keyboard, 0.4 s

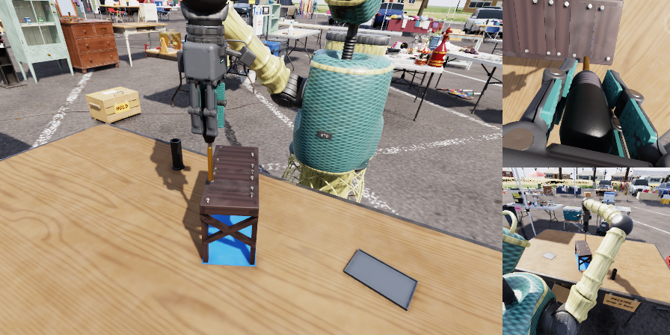R -75 212 508, 0 100 0, -22 0 -98, 33. Base. Camera 564, 3 53 85, 100 -5 0

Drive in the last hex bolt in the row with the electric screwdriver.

> f2 s41 x10
